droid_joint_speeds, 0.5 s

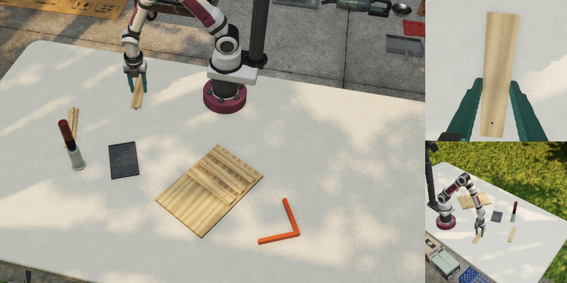R joints 78 33 122 -9 28 -96, 65 -329 38, -1 -1 -100, -21 98 -1, 38. Camera 1215 227 1241, -62 -14 -77, -23 97 1

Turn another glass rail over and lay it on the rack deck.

[-0.67, -0.20, 0.27, 0.04, -0.07, 0.32, 0.65]
